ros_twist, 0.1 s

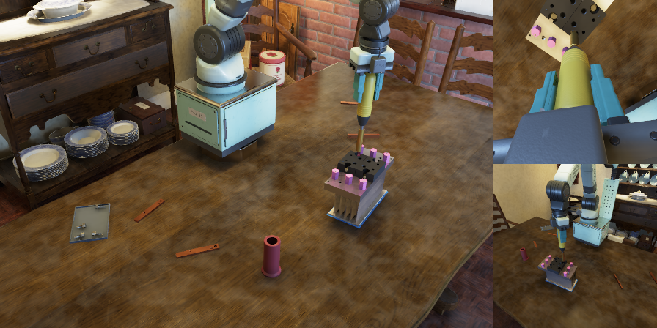R 464 36 330, 0 0 -100, -55 -84 0, 36. Camera 1024 -1010 877, -57 61 -55, 73 68 0

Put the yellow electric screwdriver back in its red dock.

twist: {linear: {x: 0.017, y: -0.138, z: 0.109}, angular: {x: 0.00, y: 0.00, z: 0.00}}
gripper: {position: 0.000}
